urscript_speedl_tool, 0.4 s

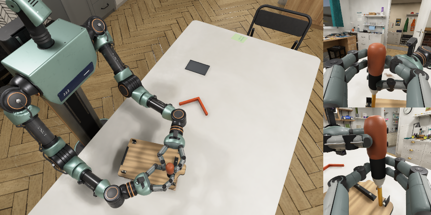R -16 887 265, 92 2 39, 39 -3 -92, 22, tips 0 -18 144, 12 21 146, -12 21 146. L -11 837 274, -20 -4 -98, -98 0 20, 28, tips 0 21 144, 12 -23 146, -12 -24 146. Base. Camera 1088, -4 83 56, 100 5 0

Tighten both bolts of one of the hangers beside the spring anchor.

speedl(in_tool([-0.001, 0.000, -0.001, -0.02, 0.01, -0.01]), a=5) # right
rq_move(240) # right
set_thumb([0.000, 0.000, 0.000]) # right
set_index([0.000, 0.000, 0.000]) # right
set_middle([0.000, 0.000, 0.000]) # right
speedl(in_tool([-0.003, -0.002, 0.000, 0.00, 0.00, 0.01]), a=5) # left
rq_move(229) # left
set_thumb([0.000, 0.000, 0.000]) # left
set_index([0.000, 0.000, 0.000]) # left
set_middle([0.000, 0.000, 0.000]) # left
set_base([0.000, 0.000, 0.000])
